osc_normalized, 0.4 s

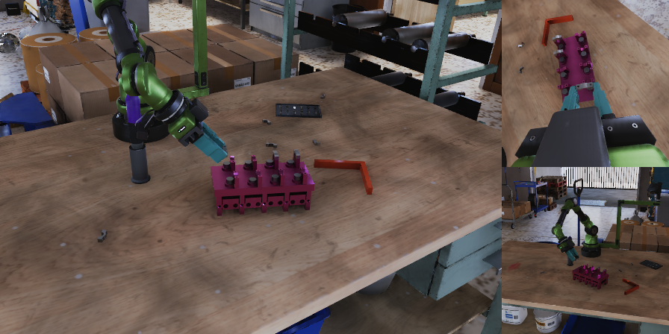R 481 -17 156, 24 62 -75, 90 -43 -8, 30. Camera 1270 -463 631, -72 49 -49, 55 84 2

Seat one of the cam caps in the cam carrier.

[0.049, 0.115, -0.161, 0.029, -0.113, 0.008, 0.44]
